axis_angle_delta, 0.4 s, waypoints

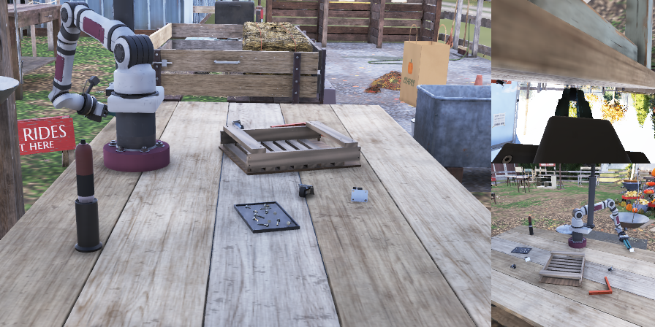R -99 449 23, 73 58 -36, -61 79 2, 10. Camera 271 -1607 475, 1 96 -28, 100 0 2

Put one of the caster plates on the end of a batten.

position: 7.3 -0.5 2.2; rotation: 0.53 0.32 -0.78 27.1; gripper: 0.6
